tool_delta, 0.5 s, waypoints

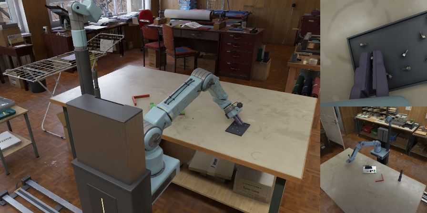R 458 766 1315, 56 64 -53, -69 0 -72, 6. Base. Camera 1543, -1 44 90, 100 2 0

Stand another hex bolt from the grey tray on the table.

R494513464500482500494 B500500500
